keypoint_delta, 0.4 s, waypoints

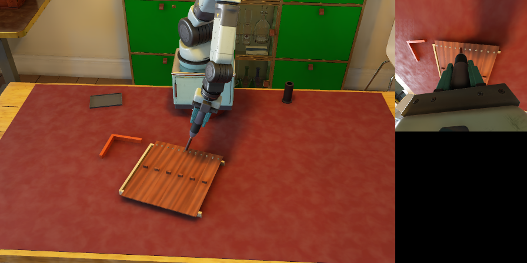R -2 942 1188, -31 95 4, 94 31 -13, 34. Camera 1129, 0 64 77, 100 1 0

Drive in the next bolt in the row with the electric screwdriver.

R447482505588527487528497495
